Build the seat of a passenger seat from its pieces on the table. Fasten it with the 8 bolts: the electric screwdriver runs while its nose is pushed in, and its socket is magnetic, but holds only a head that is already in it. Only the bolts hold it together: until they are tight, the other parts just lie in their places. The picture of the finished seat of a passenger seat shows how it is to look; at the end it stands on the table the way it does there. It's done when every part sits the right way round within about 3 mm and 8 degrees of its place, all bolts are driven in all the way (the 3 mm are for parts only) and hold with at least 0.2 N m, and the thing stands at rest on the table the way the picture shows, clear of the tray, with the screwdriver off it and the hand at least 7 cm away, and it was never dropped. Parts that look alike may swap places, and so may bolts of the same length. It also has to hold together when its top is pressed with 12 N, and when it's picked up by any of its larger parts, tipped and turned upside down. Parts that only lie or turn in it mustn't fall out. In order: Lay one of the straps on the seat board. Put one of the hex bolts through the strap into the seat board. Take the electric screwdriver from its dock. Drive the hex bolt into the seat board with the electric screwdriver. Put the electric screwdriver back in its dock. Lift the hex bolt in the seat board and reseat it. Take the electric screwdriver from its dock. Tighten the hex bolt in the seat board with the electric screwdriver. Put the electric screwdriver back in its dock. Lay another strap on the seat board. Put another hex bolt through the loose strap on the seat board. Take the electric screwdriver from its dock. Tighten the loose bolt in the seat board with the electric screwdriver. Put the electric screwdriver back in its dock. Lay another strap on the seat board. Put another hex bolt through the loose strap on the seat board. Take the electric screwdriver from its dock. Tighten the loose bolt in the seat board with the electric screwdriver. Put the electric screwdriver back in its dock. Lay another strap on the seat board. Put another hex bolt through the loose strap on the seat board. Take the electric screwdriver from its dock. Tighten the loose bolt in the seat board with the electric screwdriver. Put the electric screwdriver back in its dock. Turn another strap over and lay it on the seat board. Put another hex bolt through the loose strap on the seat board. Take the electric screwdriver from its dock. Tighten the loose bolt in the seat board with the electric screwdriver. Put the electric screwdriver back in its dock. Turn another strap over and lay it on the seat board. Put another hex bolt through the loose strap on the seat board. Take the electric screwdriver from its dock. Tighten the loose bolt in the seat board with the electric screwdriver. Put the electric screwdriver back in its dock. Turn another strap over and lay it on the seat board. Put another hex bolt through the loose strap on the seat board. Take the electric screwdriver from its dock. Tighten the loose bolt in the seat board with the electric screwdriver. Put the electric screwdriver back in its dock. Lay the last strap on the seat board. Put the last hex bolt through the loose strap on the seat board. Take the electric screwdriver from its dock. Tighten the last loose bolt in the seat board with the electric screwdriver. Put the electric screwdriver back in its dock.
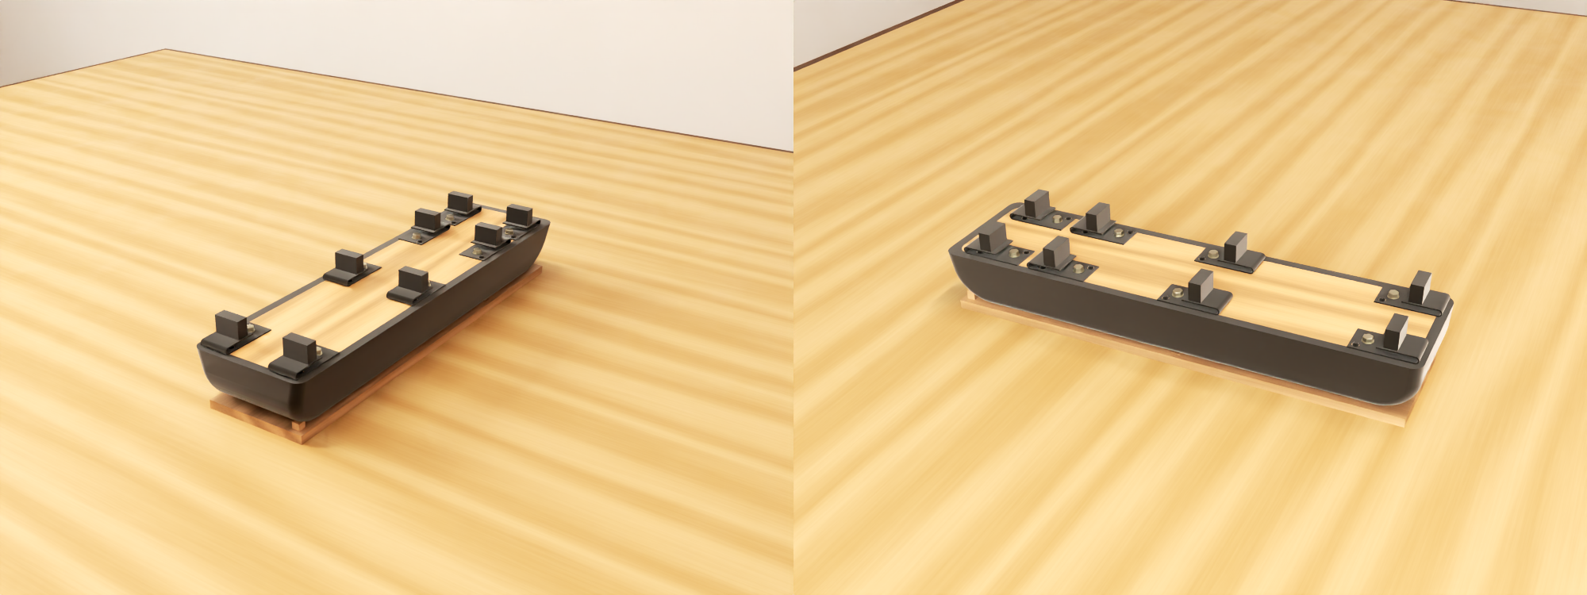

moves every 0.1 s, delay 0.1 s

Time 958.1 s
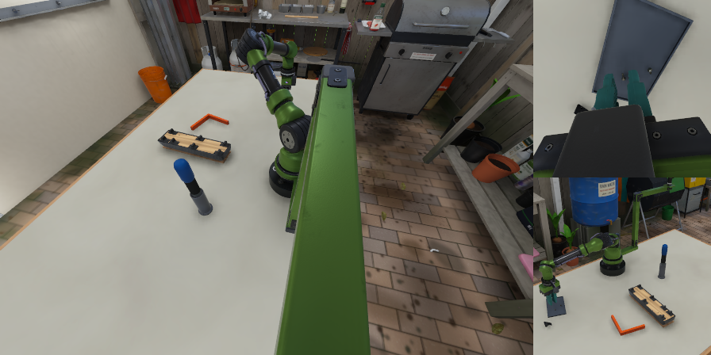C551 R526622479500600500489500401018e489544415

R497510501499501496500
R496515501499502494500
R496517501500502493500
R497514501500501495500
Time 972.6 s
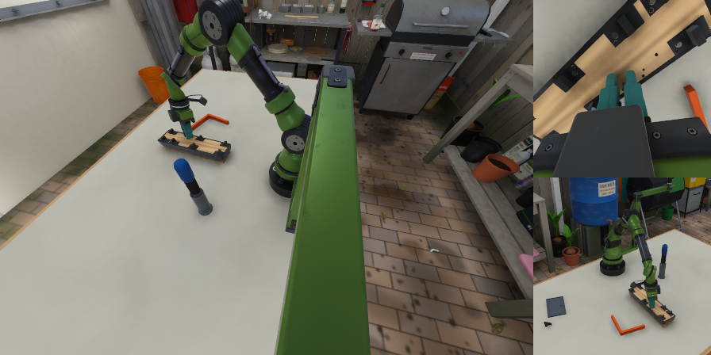C551 R417621405489599491434499575011e479520376

R501497501486500515500
R502497501484500518500
R502496501483500520500
R502497501482500520500e520506533
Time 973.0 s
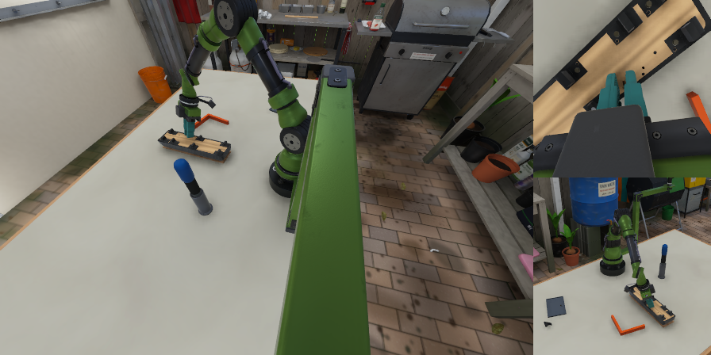C551 R418619405467590471434500575011e488519389

R502498501482500520500
R502498501482500520500
R501498502483500520500
R501500502483500520500
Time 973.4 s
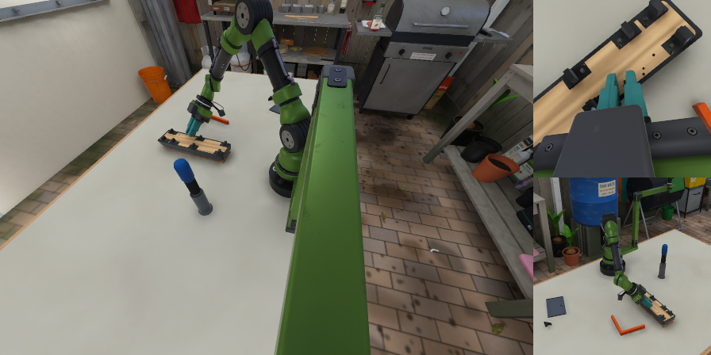C551 R419619405445569452434500576011e494524400

R501500502485500518500
R501499502488500514500
R501500501492500509500e501516513
R500501500496500505500
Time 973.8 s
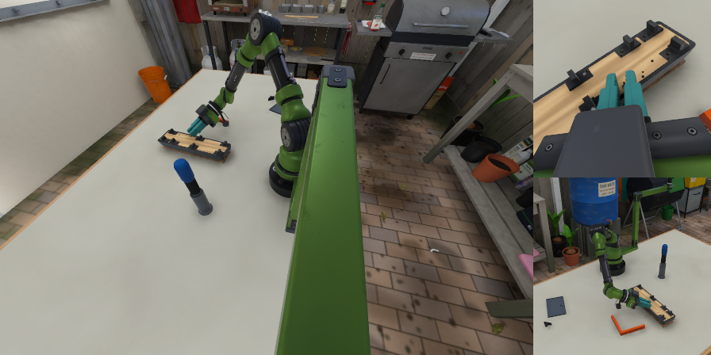C551 R420618406431540440435500576011e500535414

R499502498498500502500e495503500
R500501499
hold
hold
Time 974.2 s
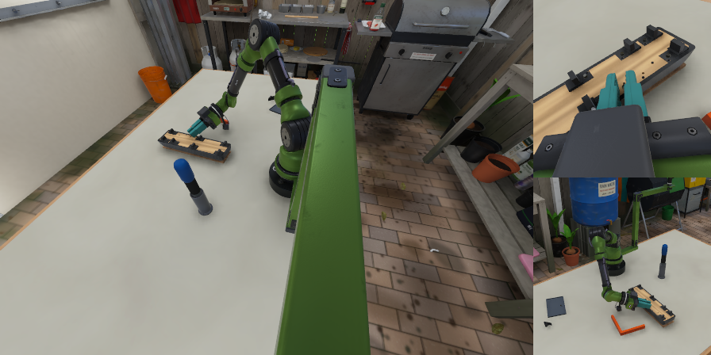C551 R420619406429534439435500576011e499537415

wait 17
R499500499
hold
hold
hold
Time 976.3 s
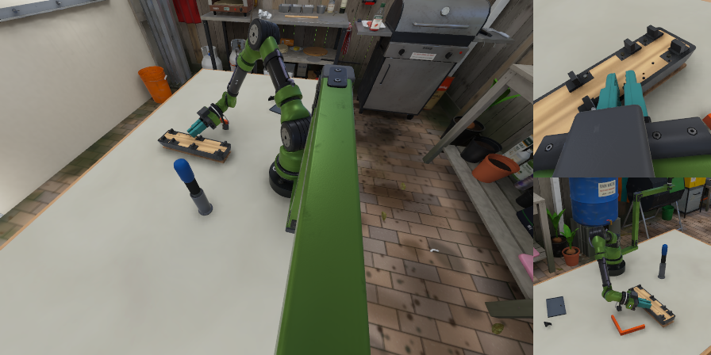C551 R419619406429535439435500576011e499537415

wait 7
R500500500500500500497
R500500500500500500505
hold
hold
hold
hold
hold
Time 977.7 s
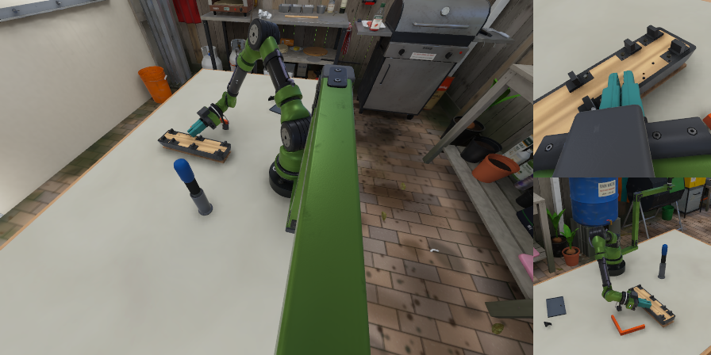C551 R419619406429535439435500576006e499537415

hold
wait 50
R500500500500500500497
hold
hold
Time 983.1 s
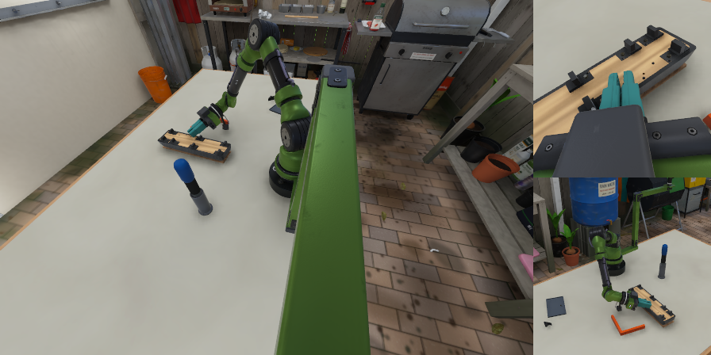C551 R419619406429535439435500576006e499537415

R500500500500500500504
R500500500500500500504
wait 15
R500500500500500500490
R500497500
R500493499500500499500
